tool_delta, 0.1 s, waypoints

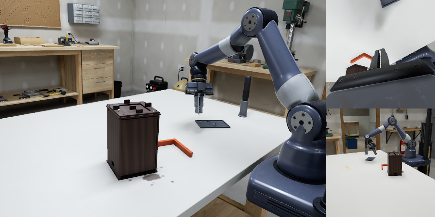R 173 330 1099, 3 89 -46, 99 2 11, 6. Base. Camera 436, 2 29 96, 100 -6 0

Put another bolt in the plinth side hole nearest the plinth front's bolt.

R451467500489518470494 B499501500
